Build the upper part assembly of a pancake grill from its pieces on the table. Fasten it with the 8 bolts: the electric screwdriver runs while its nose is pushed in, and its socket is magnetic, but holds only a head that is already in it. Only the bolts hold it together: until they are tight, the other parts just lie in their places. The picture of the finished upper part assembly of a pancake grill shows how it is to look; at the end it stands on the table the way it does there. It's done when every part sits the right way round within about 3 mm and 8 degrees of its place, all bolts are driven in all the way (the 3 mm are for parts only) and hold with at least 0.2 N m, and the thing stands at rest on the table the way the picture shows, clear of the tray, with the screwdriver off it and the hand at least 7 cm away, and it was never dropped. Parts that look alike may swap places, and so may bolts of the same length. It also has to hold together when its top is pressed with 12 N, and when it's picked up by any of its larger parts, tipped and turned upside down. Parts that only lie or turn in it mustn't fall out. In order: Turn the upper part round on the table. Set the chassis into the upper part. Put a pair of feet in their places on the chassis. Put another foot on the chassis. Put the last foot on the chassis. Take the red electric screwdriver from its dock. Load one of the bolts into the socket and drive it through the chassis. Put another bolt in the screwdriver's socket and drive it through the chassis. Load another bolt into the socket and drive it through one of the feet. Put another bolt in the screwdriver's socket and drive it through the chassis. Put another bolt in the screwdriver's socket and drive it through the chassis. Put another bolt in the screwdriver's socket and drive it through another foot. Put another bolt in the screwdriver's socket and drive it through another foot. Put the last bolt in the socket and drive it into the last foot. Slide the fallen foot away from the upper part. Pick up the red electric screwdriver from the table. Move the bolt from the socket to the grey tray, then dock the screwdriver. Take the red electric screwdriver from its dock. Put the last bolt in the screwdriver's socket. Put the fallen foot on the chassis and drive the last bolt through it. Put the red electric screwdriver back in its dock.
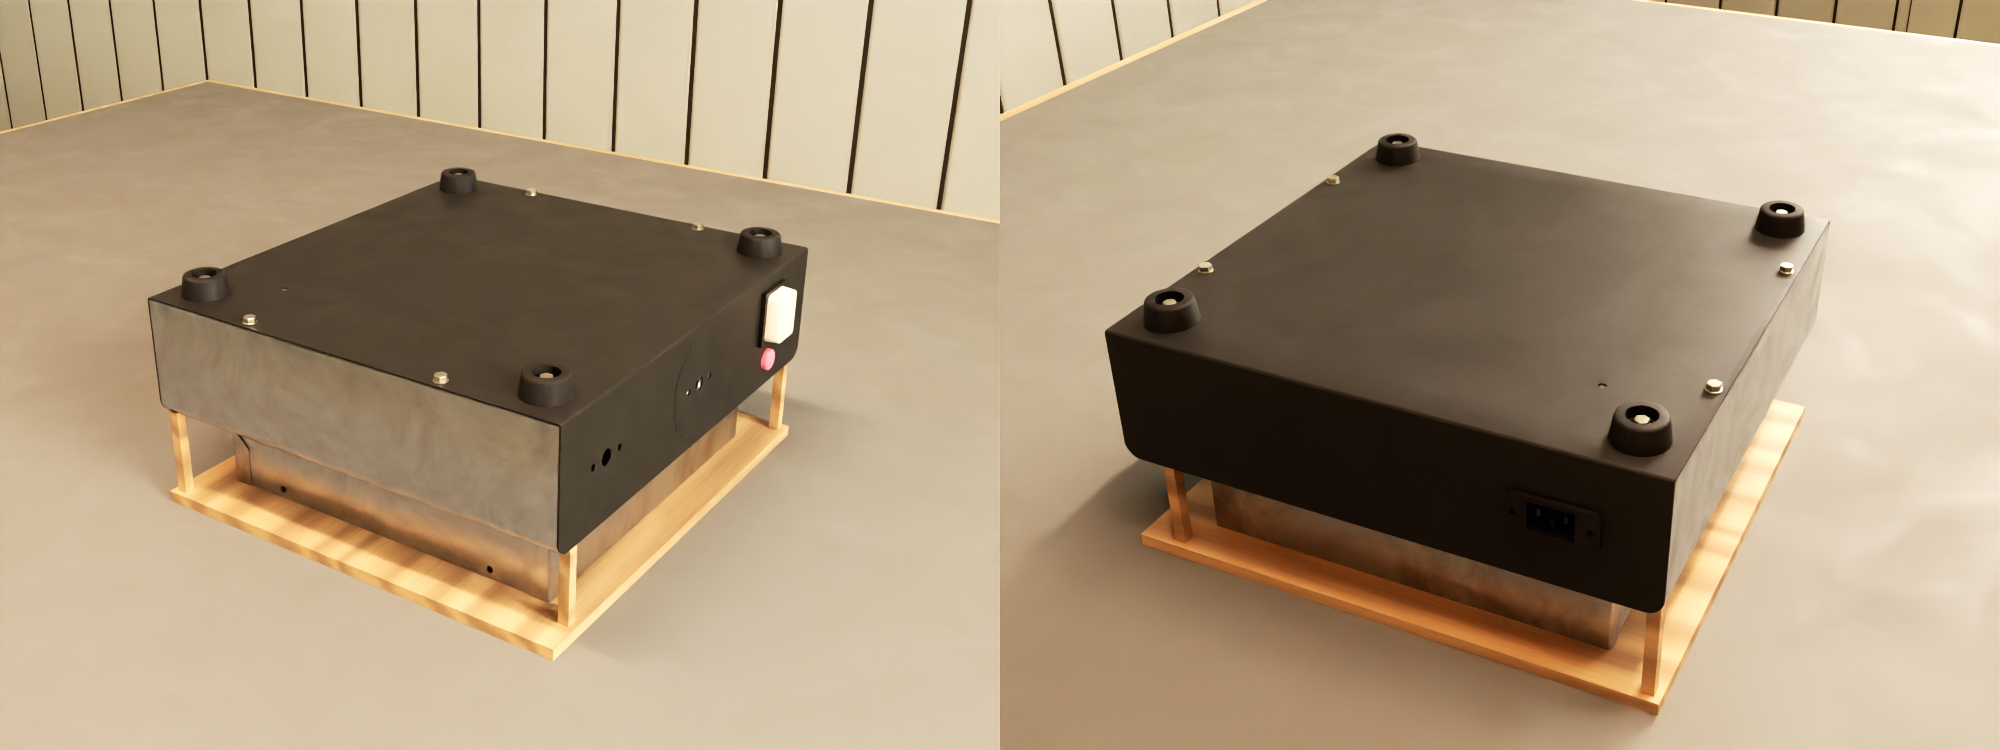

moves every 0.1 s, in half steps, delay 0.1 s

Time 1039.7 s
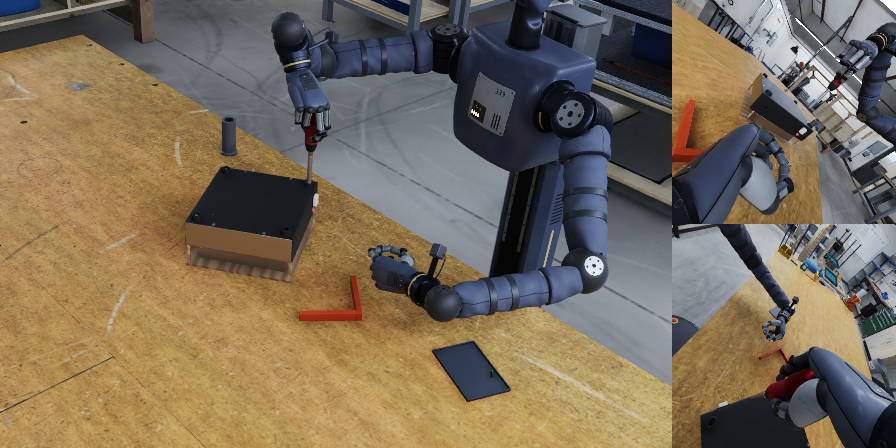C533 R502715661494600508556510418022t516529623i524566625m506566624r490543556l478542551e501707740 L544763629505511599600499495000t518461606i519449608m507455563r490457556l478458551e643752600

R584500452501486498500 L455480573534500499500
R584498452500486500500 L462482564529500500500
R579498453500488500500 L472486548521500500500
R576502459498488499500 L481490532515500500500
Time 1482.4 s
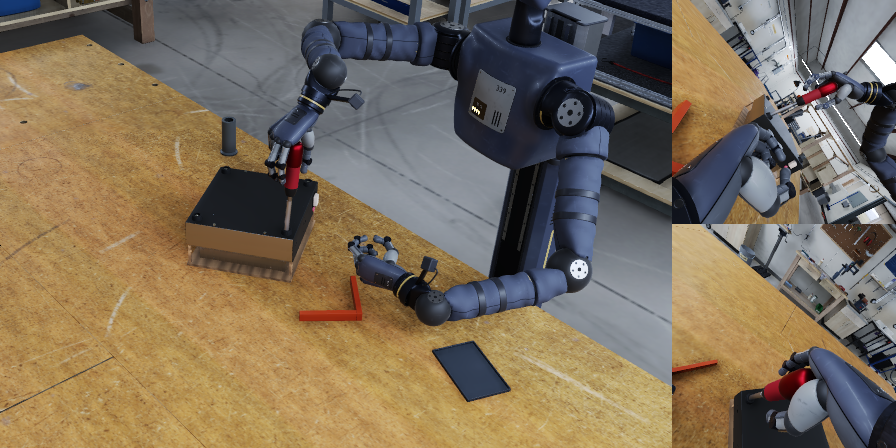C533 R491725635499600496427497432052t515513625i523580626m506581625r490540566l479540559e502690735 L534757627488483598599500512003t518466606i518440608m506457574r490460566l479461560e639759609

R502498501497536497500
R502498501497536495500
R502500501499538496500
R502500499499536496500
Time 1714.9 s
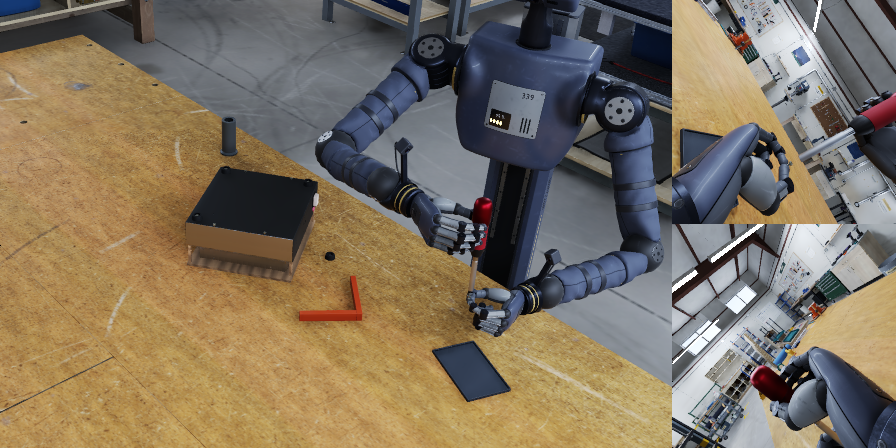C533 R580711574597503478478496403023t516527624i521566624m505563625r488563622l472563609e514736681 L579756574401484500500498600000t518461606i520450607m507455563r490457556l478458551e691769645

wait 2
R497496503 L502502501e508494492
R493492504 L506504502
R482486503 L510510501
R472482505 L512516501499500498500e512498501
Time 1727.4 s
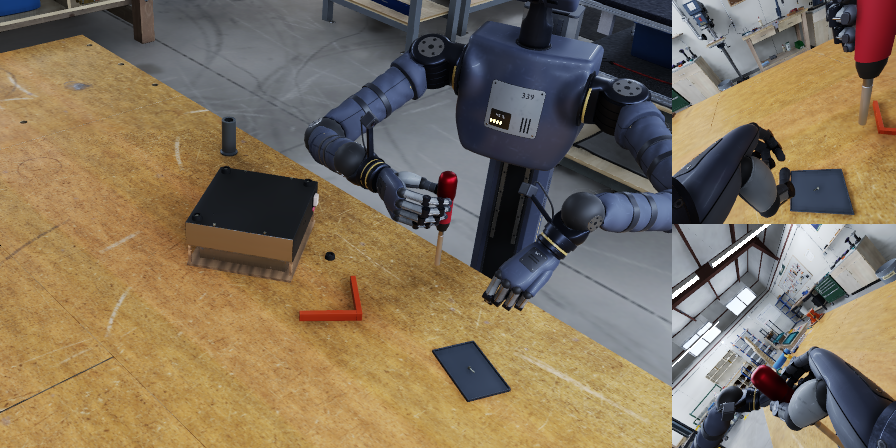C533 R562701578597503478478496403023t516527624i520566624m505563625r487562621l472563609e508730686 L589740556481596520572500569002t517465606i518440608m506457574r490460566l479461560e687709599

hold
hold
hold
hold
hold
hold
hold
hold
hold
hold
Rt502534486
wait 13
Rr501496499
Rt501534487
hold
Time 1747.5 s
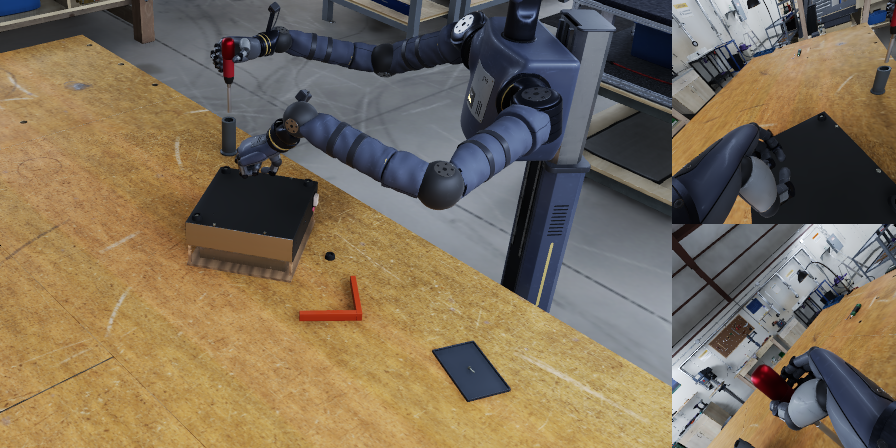C533 R442720769490505401401493510022t516527624i521566625m504563625r488562622l472563609e550736823 L472740657506596527598500481002t517465606i518440608m506457574r490460566l479461560e563708602

R502528501501500498500
R502532501
R501536498
R501536498
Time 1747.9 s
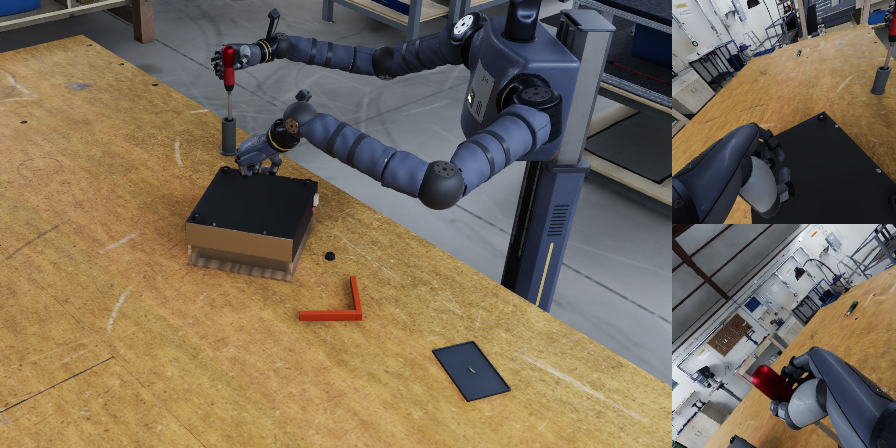C533 R443726770490506401401494510022t516527624i521566625m504563625r488562622l472563609e550739822 L472740657506596527598500481002t517465606i518440608m506457574r490460566l479461560e563708602

R502534501t502534486
R502536501
R500534500
R500530500
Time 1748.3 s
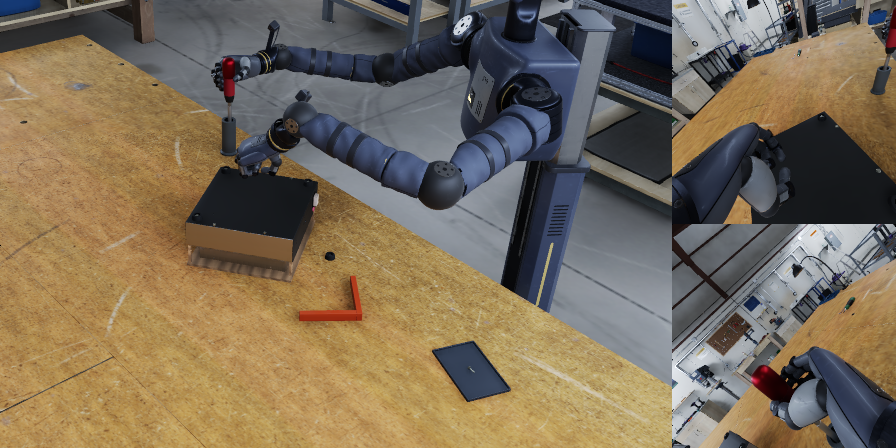C533 R443734769490506401401494510022t516527624i521566625m504563625r488562622l472563609e551743819 L472740657506596527598500481002t517465606i518440608m506457574r490460566l479461560e563708602

R500528500
R502522501
R502512499
R501506498
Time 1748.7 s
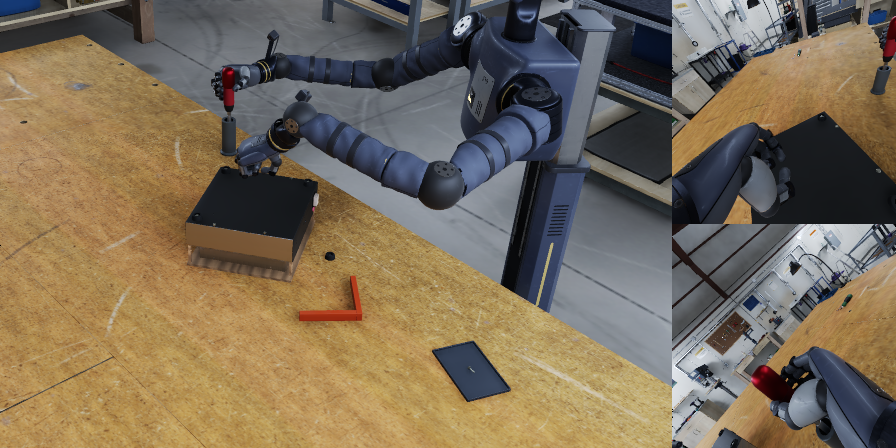C533 R443741770490506401401494510022t516527624i521566625m504563625r488563622l472563609e551745816 L472740657506596527598500481002t517465606i518440608m506457574r490460566l479461560e563708602

R500500500
hold
hold
hold
hold
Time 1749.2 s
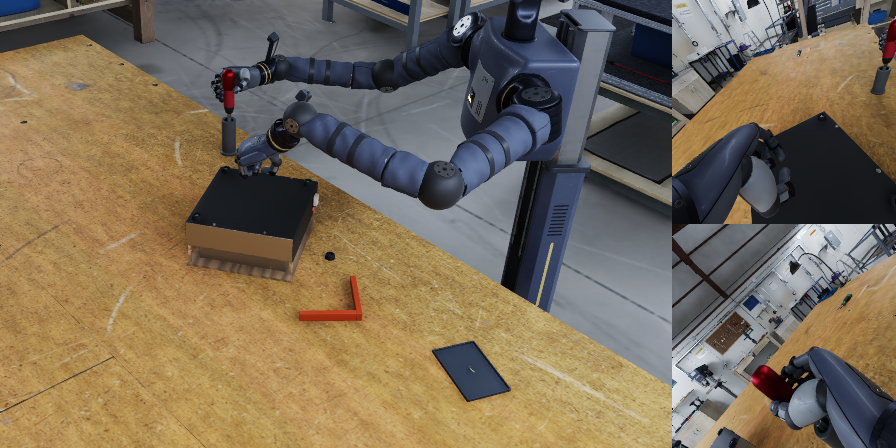C533 R443742770490506401401494510022t516527624i521566625m504563625r488563622l472563609e551745816 L472740657506596527598500481002t517465606i518440608m506457574r490460566l479461560e563708602

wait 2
R502500499
R502502499
R502504501
R500506500
R500508500
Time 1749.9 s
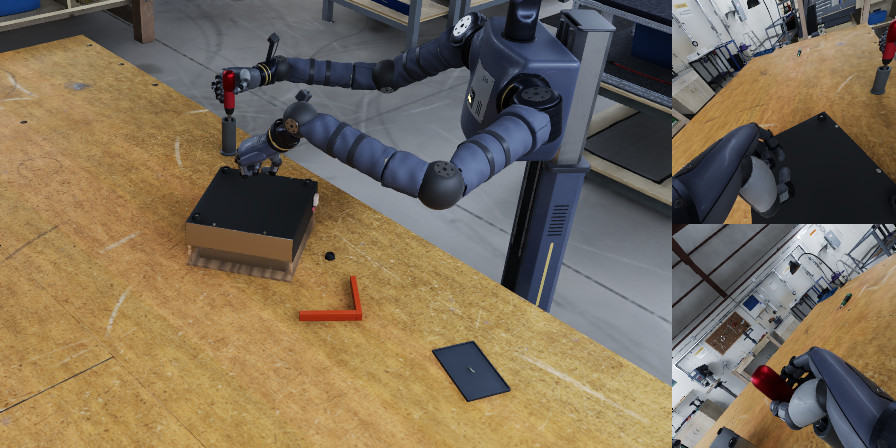C533 R443742770490506401401494510022t516527624i521566625m504563625r488563622l472563609e551746816 L472740657506596527598500481002t517465606i518440608m506457574r490460566l479461560e563708602

R501508498
R502508499
R502508501
R499510502
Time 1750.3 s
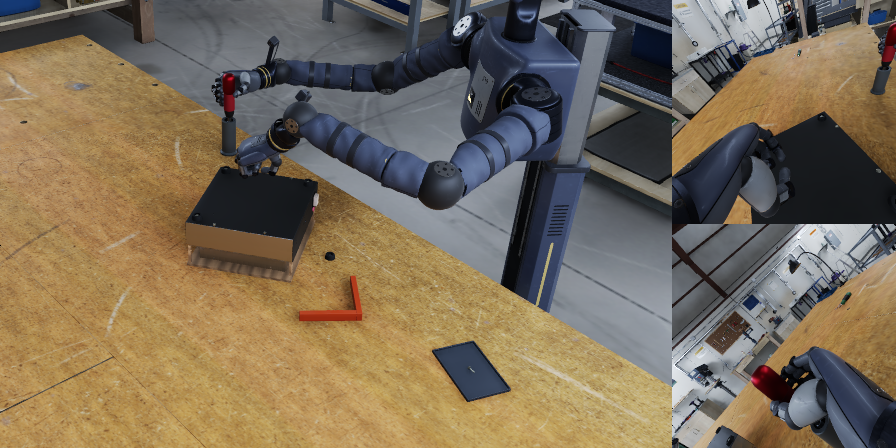C533 R443745769490506401401494510022t516527624i521566625m504563625r488563622l472563609e551746815 L472740657506596527598500481002t517465606i518440608m506457574r490460566l479461560e563708602

R500510500
R502510499m500492497
R502508501
R500508500
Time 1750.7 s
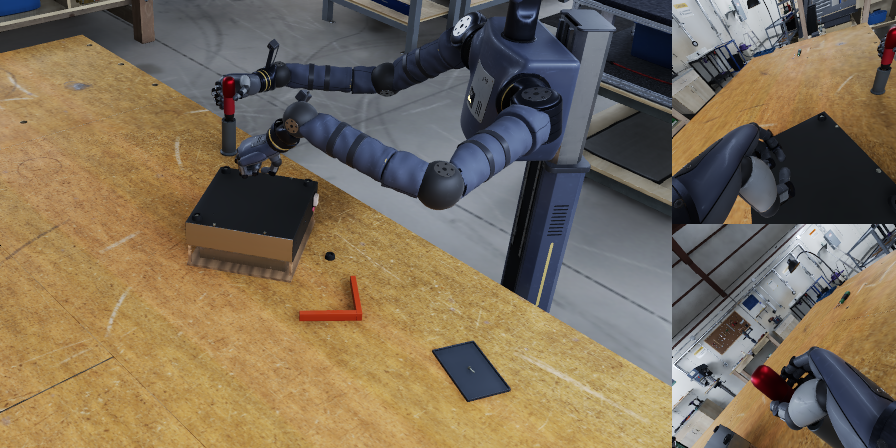C533 R443747769490506401401494510022t516527624i521566625m504563625r488563622l472563609e551747814 L472740657506596527598500481002t517465606i518440608m506457574r490460566l479461560e563708602

R500508500
R500512500
R500500500500500500500
hold
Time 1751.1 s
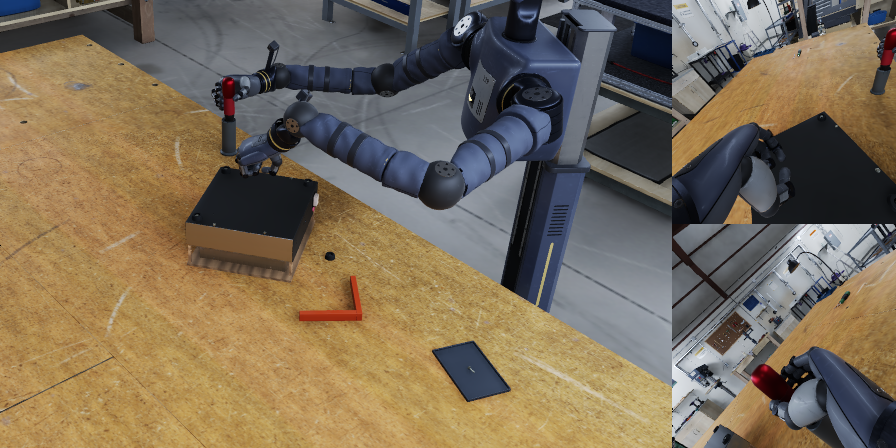C533 R443748770490505401401494510022t517528624i521566625m504563625r488562622l472563609e551747813 L472740657506596527598500481002t517465606i518440608m506457574r490460566l479461560e563708602

hold
hold
Rt501533487
hold
hold
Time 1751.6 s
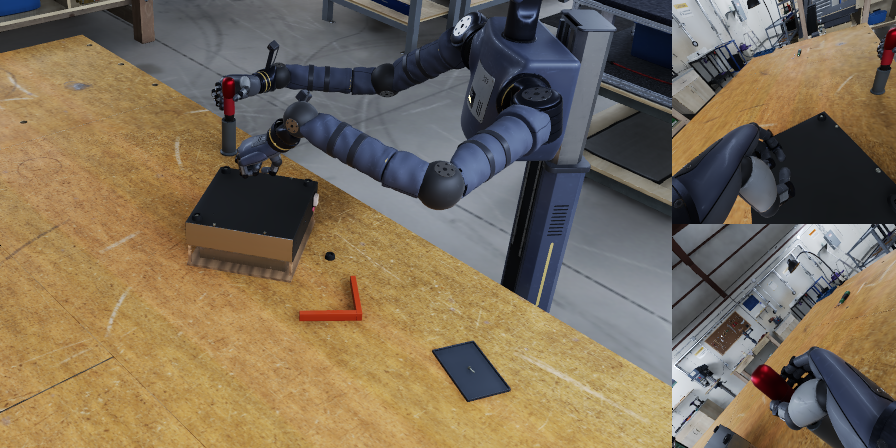C533 R443747770490505401401494510022t516527624i521566625m504563625r488562622l472563609e551748813 L472740657506596527598500481002t517465606i518440608m506457574r490460566l479461560e563708602

hold
hold
hold
hold
hold
Rt500533487
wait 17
Rt499533487
hold
hold
hold
R500500500
R500500500502500499500
hold
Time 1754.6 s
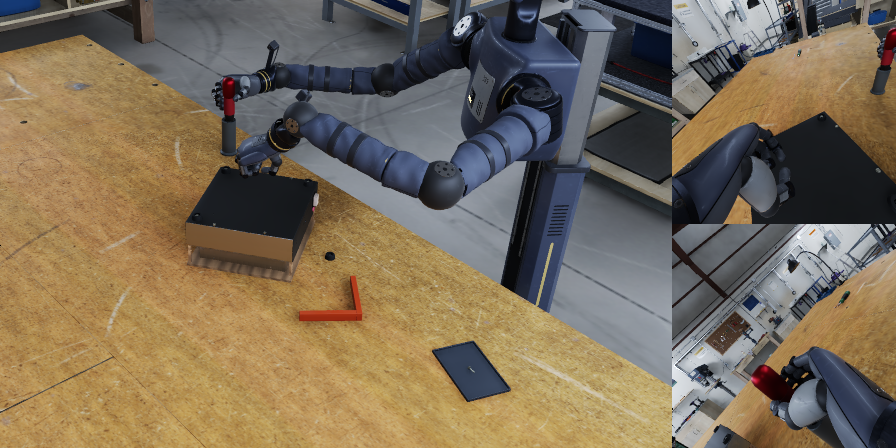C533 R443747770490505401401494510022t516527624i521566625m504563625r488563622l472563609e551747813 L472740657506596527598500481002t517465606i518440608m506457574r490460566l479461560e563708602

hold
R501504498
R501506498
R500508500
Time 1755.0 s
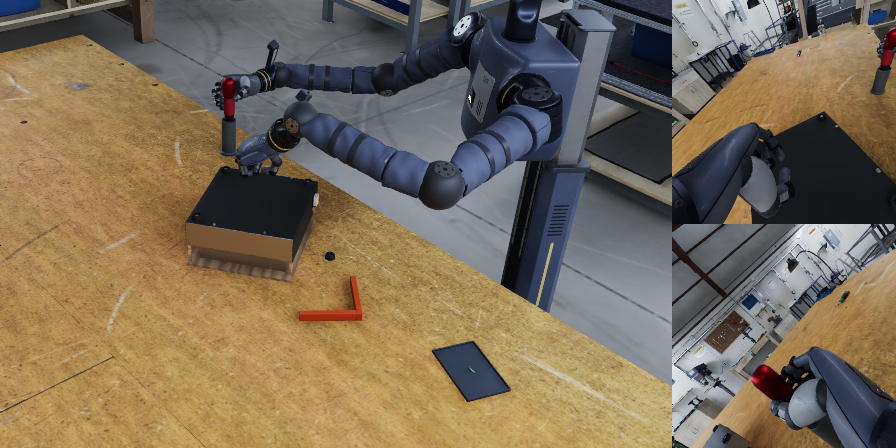C533 R443747769490506401401494510022t516527624i521566625m504563625r488563622l472563609e551747814 L472740657506596527598500481002t517465606i518440608m506457574r490460566l479461560e563708602

R500510500500500500500
R499512498
R499514498
R500500500
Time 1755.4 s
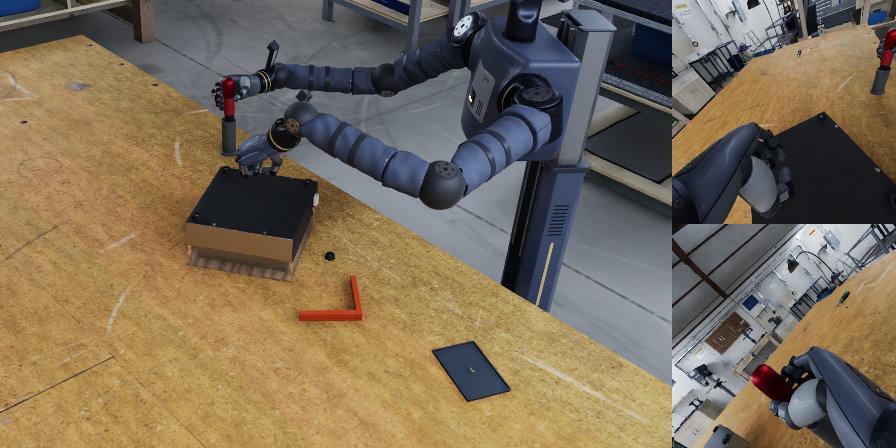C533 R443748769490505401401494510022t516528624i521566625m504563625r488562622l472563609e551747813 L473740657505596527598500481002t517465606i518440608m506457574r490460566l479461560e563708602

hold
hold
hold
hold
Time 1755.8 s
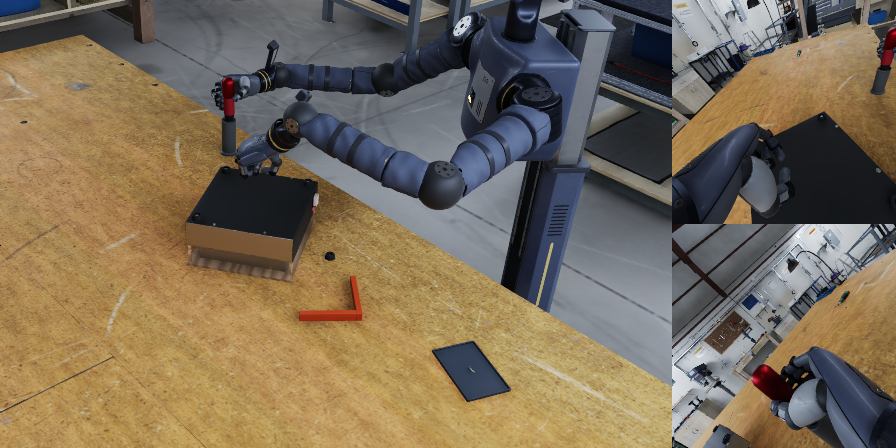C533 R443747769490506401401494510022t516527624i521566625m504563625r488563622l472563609e551747813 L472740657506596527598500481002t517465606i518440608m506457574r490460566l479461560e563708602

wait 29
Ri499480492
hold
Rt499533487
hold
hold
hold
hold
hold
hold
hold
hold
hold
hold
hold
R501498498
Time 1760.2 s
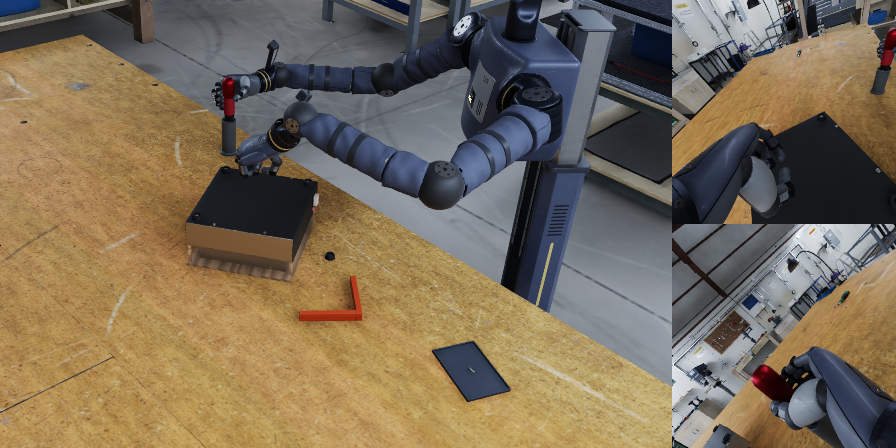C533 R443747769490506401401494510022t516527624i521566624m504563625r488563622l472563609e551747813 L472740657506596527598500481002t517465606i518440608m506457574r490460566l479461560e563708602

hold
R500496500
R497494503
hold
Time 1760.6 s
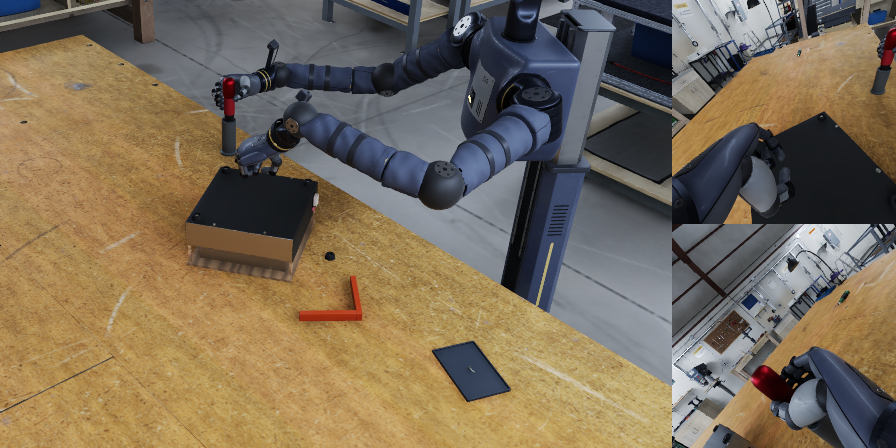C533 R443747769490506401401495510022t515527624i521565624m504563625r487563622l472563609e551747814 L472740657506596527598500481002t517465606i518440608m506457574r490460566l479461560e563708602

R500494500i500481493
R504492499
R504494501t502533486
R502498501i499482493
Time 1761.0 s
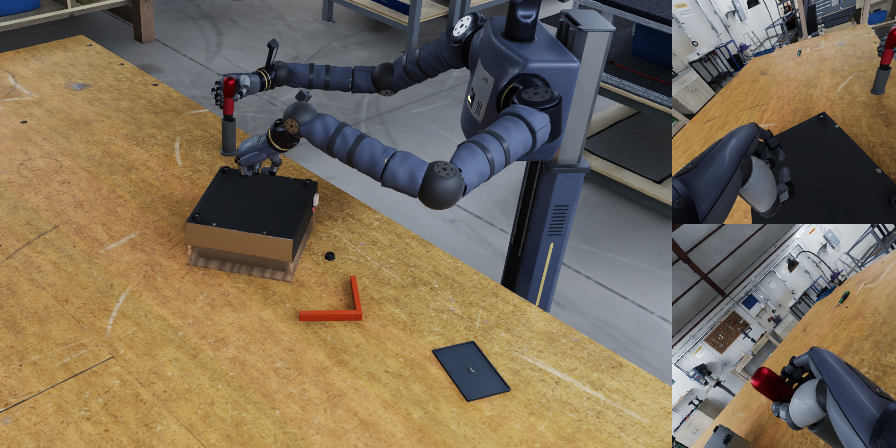C533 R443746770490506401401494510022t513527624i521565624m504563625r487564622l472563609e551747814 L472740657506596527598500481002t517465606i518440608m506457574r490460566l479461560e563708602

R501502498t503534486
R501502498
R502502501
R502502501t504533487
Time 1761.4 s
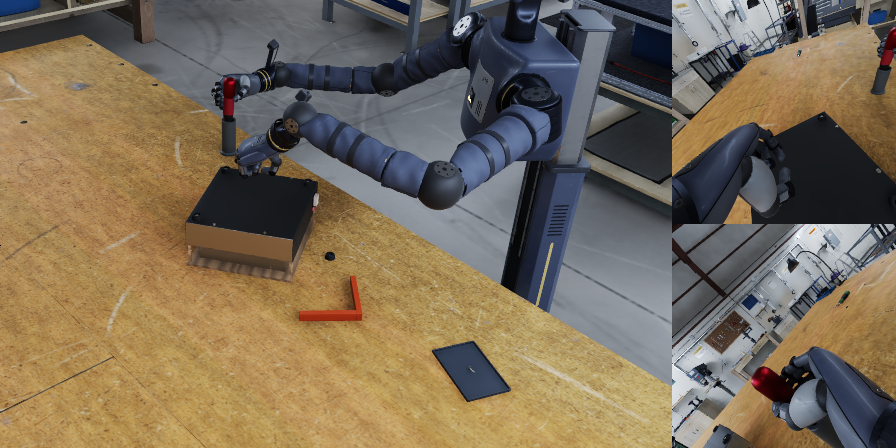C533 R443747770490506401401494510022t513527624i521565624m504563625r487564622l472563609e551747814 L472740657506596527598500481002t517465606i518440608m506457574r490460566l479461560e563708602

R502504501
R500502500
R500502500
hold
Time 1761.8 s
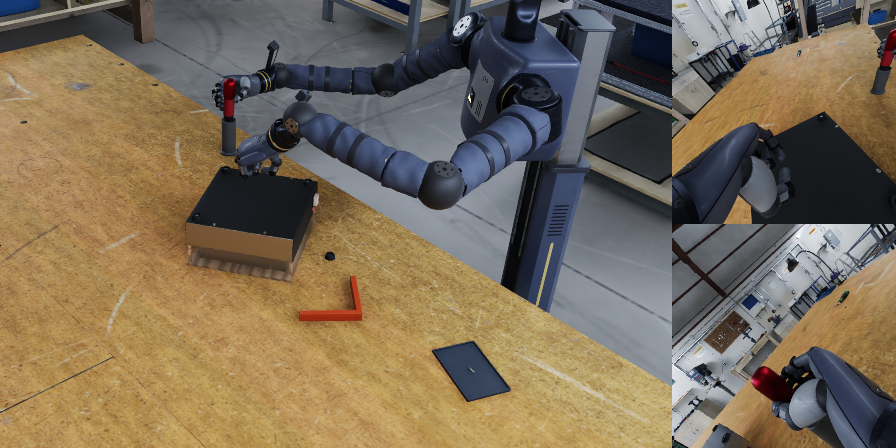C533 R443748770490506401401494510022t514527624i521565624m504563625r487564622l472563609e551748813 L472740657506596527598500481002t517465606i518440608m506457574r490460566l479461560e563708602

R500502500
R500502500499500502500t504534486
R500502500
R501502498501500502500
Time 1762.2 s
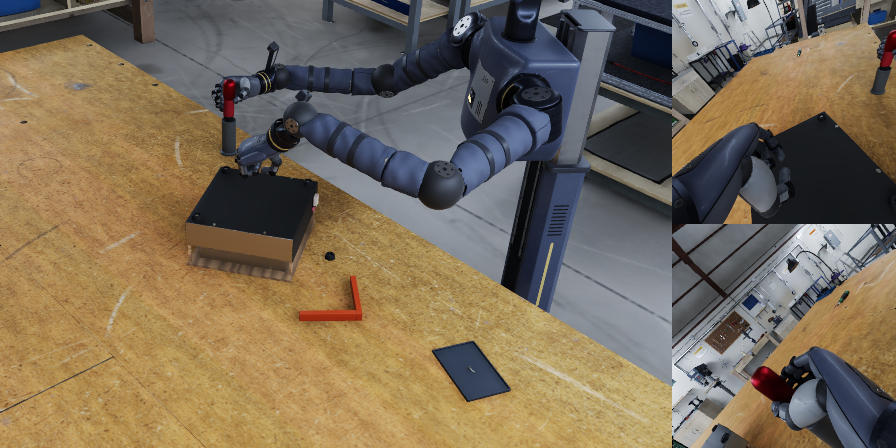C533 R443749770490506401401494510022t514527624i521565624m504563625r487563622l472563609e551748813 L472740657506596527598500481002t517465606i518440608m506457574r490460566l479461560e563708602

R502502499
R502502499
R500502500
R500502500502500501500t504534486
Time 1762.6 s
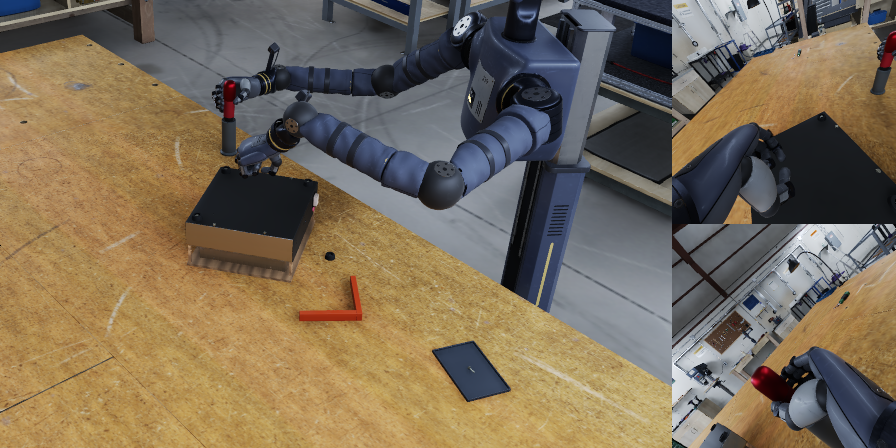C533 R443749770490506401401493510022t514527624i521565624m504563625r487563622l472563609e551748813 L472740657506596527598500481002t517465606i518440608m506457574r490460566l479461560e563708602

R501502498
hold
R501504498
R500504500
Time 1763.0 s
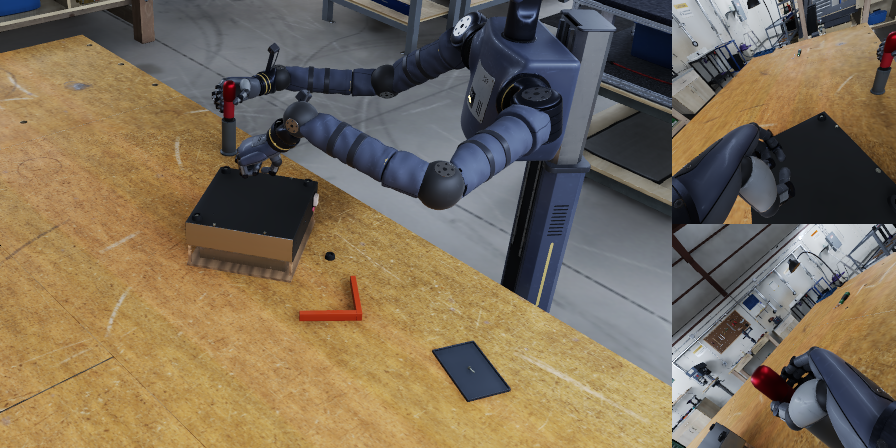C533 R443750770490507401401492510022t515527624i521565624m504563625r487563622l472563609e551748812 L472740657506596527598500481002t517465606i518440608m506457574r490460566l479461560e563708602

R500506500501500502500
R500504500m500491496
R502502501502500501500i500481493
R502502501502502501500t503533487
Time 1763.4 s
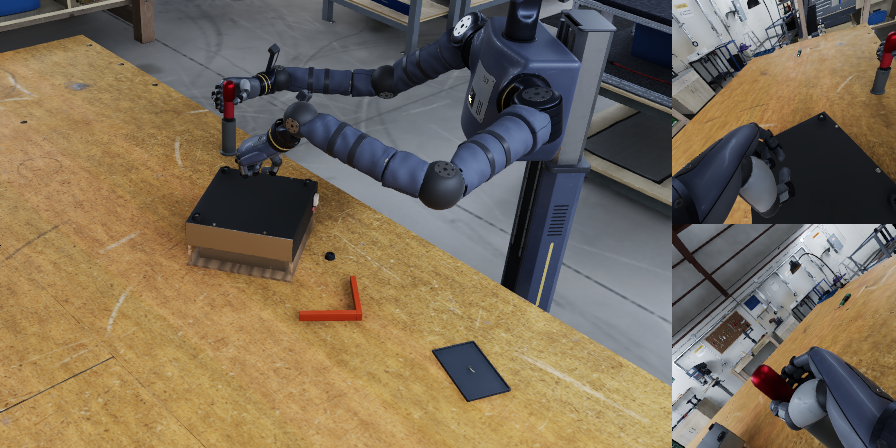C533 R443750770490507401401491510022t516527624i521565624m504563625r488563622l472563609e551748812 L472740657506596527598500481002t517465606i518440608m506457574r490460566l479461560e563708602

R500502500501502502500m500492497
R500498500500498500500t502533487
R500498500499498498500
hold
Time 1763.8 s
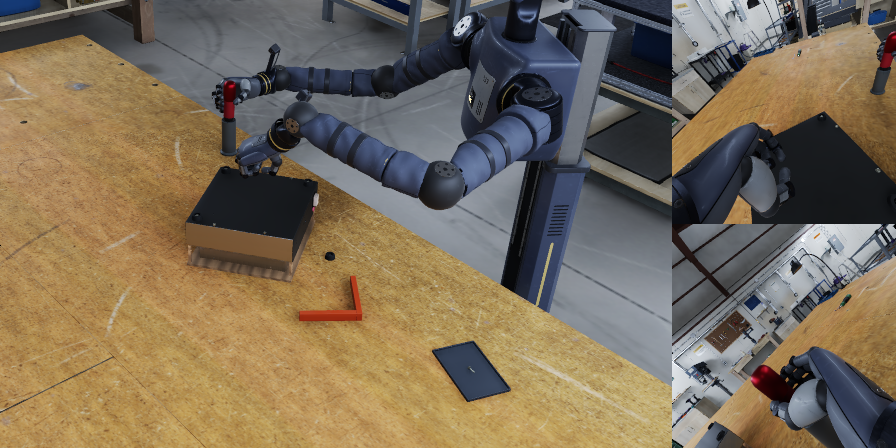C533 R443750770490508401401491509022t516527624i522565624m503563625r488563622l472563609e551748812 L472740657506596527598500481002t517465606i518440608m506457574r490460566l479461560e563708602

hold
hold
hold
hold
hold
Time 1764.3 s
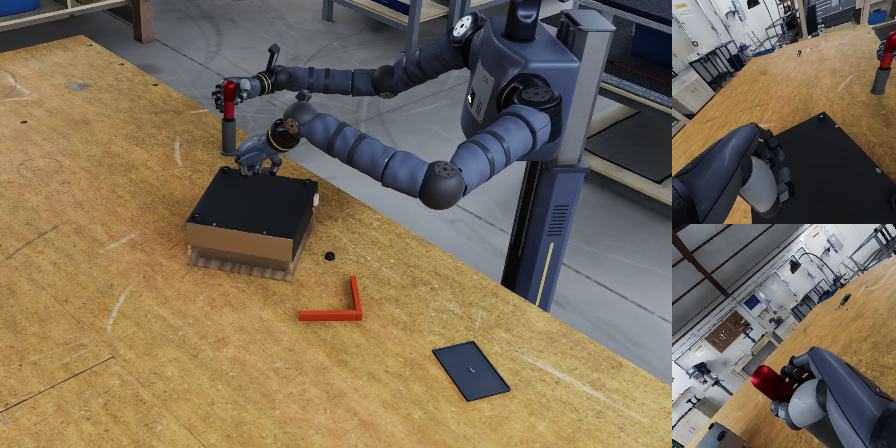C533 R443750770490508401401491510022t516527624i522565624m503563625r488563622l472563609e551748812 L472740657506596527598500481002t517465606i518440608m506457574r490460566l479461560e563708602

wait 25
R500500500t502527490i499485495m501493497r500495498
Rt500511497i499494498m500497499r500498499
Rt500499500i500501500m500501500r500501500l500501500
Rt500498500i500502500m500502500r500502500l500502500
Rt500498500i501503500m500503500r500503500l500504500
Rt500497500i501504500m500504500r500504500l500505500
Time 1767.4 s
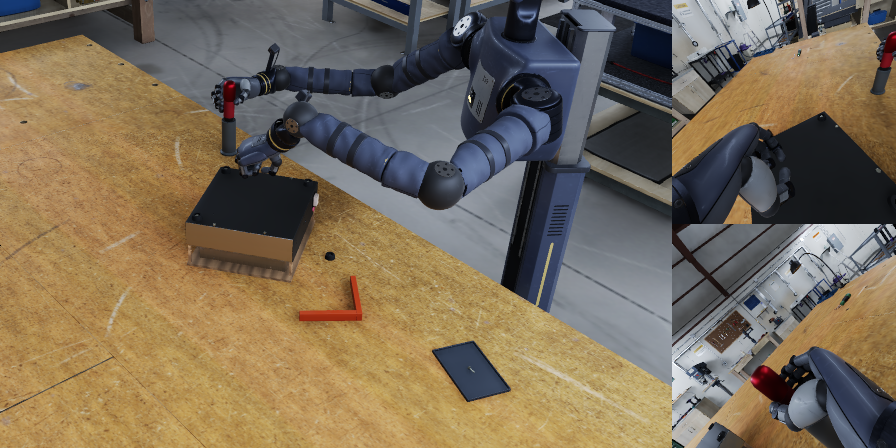C533 R443750770490508401401491510027t515524624i522567624m504565625r487564622l472565609e551748812 L472740657506596527598500481002t517465606i518440608m506457574r490460566l479461560e563708602

Rt500489500i500513501m500512500r500514500l500513500
Rt500482500i499520501m500520500r500521500l500522500
Rt500483500i499519501m500520500r500518500
Ri499509500r500512500l501510499
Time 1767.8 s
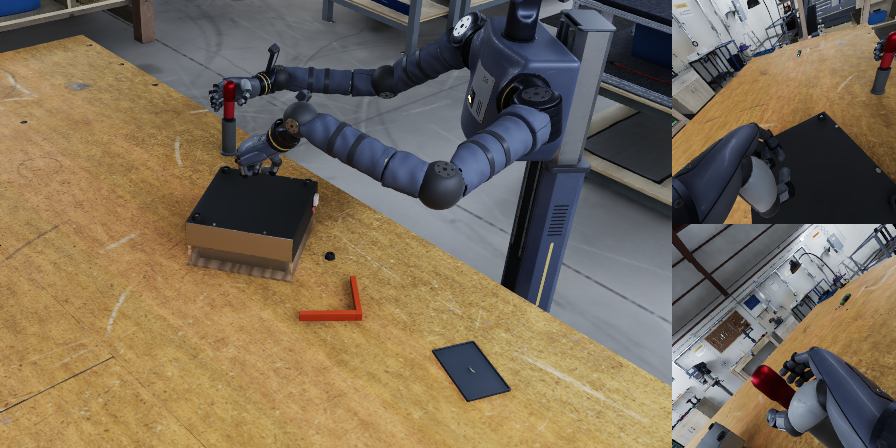C533 R443750770490508401401491510056t515511624i522584626m504581625r487581622l472584610e551748812 L472740657506596527598500481002t517465606i518440608m506457574r490460566l479461560e563708602

Rl501504499
Rr500503500
Rl500502499
hold
hold
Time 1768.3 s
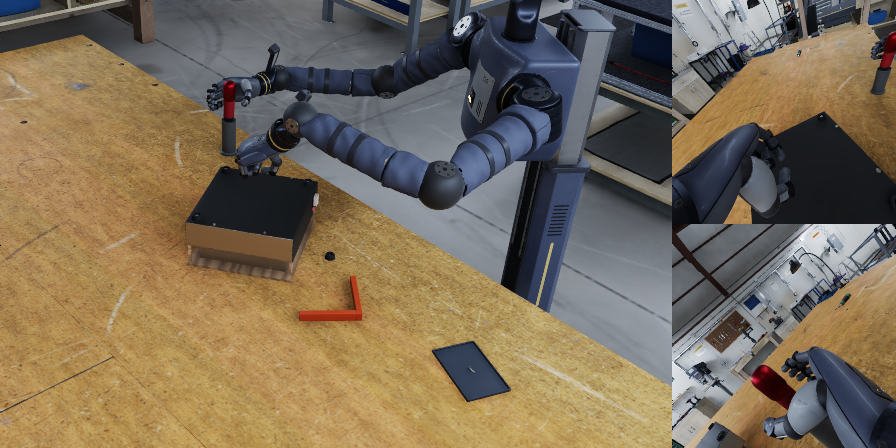C533 R443750770490508401401491510070t515504624i521589625m504589625r487590622l473590609e551748812 L472740657506596527598500481002t517465606i518440608m506457574r490460566l479461560e563708602

R501500504
R503500511
R502498521
R502498530
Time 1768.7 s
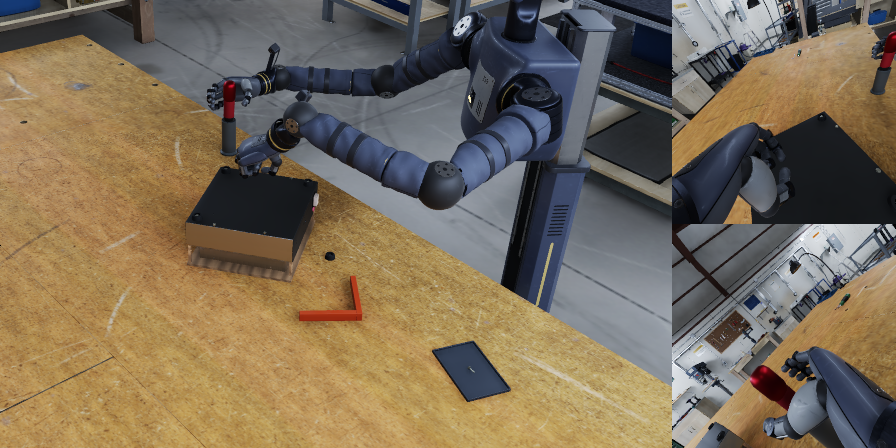C533 R443750771490508401401491510070t515504624i521589625m504589625r487590622l473588610e551748813 L472740657506596527598500481002t517465606i518440608m506457574r490460566l479461560e563708602

R504496538
R505494541
R505480543
R505464543
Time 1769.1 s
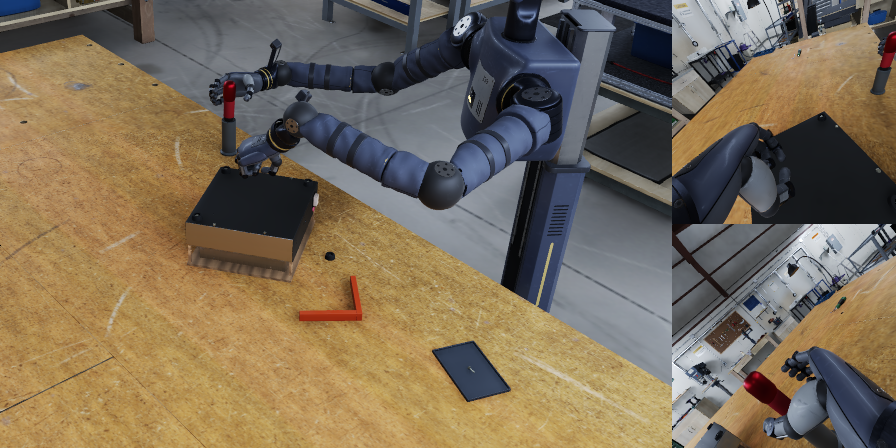C533 R444749778489508401401491510070t515504624i521589625m504589625r487590622l473588610e551747815 L472740657506596527598500481002t517465606i518440608m506457574r490460566l479461560e563708602

R503444540
R505430535
R505430528
R504440524e503472528
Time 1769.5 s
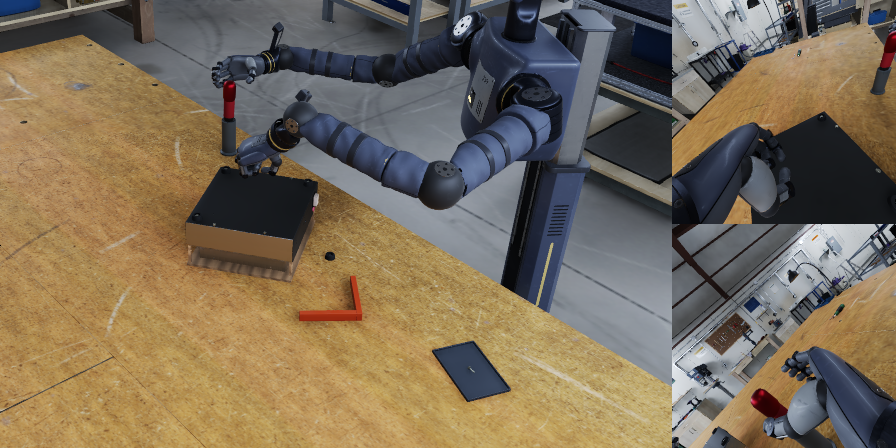C533 R444738787490508401401491510070t515504624i521589625m504589625r487590622l473588610e552742820 L472740657506596527598500481002t517465606i518440608m506457574r490460566l479461560e563708602

R502456515
R502470509
R501486502
hold
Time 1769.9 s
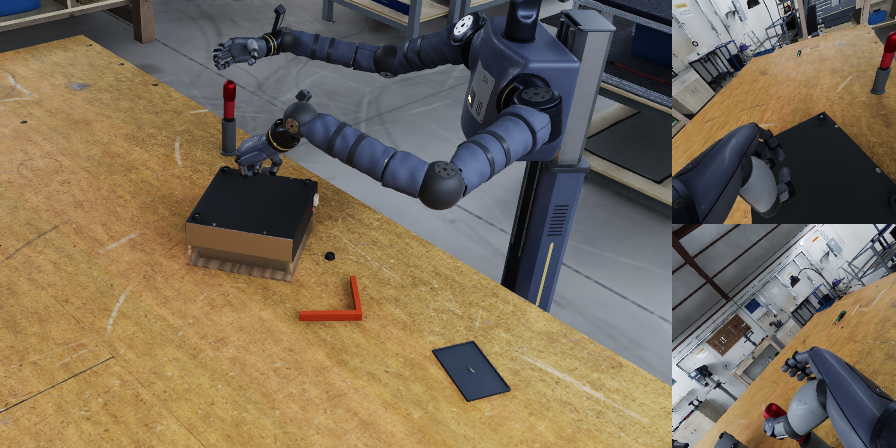C533 R445729791490508401401491510070t515504624i521589625m504589625r487590622l473588610e552737825 L472740657506596527598500481002t517465606i518440608m506457574r490460566l479461560e563708602

hold
R500500500
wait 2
Ri500502500
Rt500496501i501506501m501503501r500492499l499502500
Rt500490500i502510500m502509501r501467488l502482501
Rt500486499i502510500m502514500r502452463l506456487
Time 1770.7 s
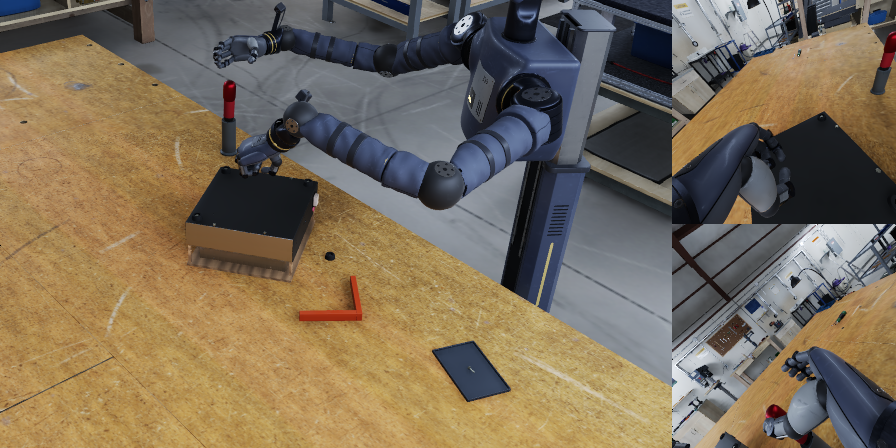C533 R445728791490508401401491510073t515503625i521592626m504590625r487588622l473588610e552737825 L472740657506596527598500481002t517465606i518440608m506457574r490460566l479461560e563708602

Rt500488498i502510498m502514499r503462450l506453464
Rr502484459l503473453
Rl500493466
Rm500501500l500502487
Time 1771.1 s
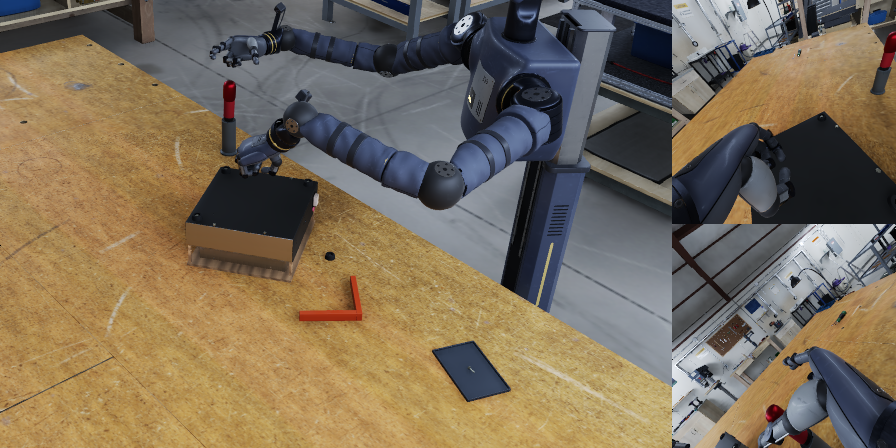C533 R445728791490508401401491510096t515488623i523602625m506606625r490540573l479538576e552737825 L472740657506596527598500481002t517465606i518440608m506457574r490460566l479461560e563708602

Rr500500498l501500497
Rl501500498
R500498500l500501497
R502490501l500501497
R502484501502500501500t500501501m500499501l500500498
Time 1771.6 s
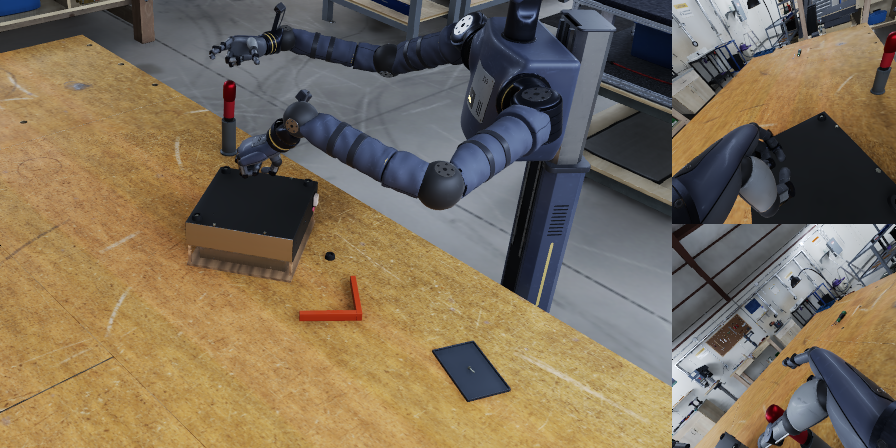C533 R445728791490508401401491510096t515487623i523601626m506607625r490540566l479539561e552737825 L472740657506596527598500481002t517465606i518440608m506457574r490460566l479461560e563708602

R501478498506500500500
R500474494511500499500i500502499m500499500
R498476491517500498500t500508502i500498500m500495500r500500499
R499484487524498496500t500516504i500495501m500491500r500500497l500500498
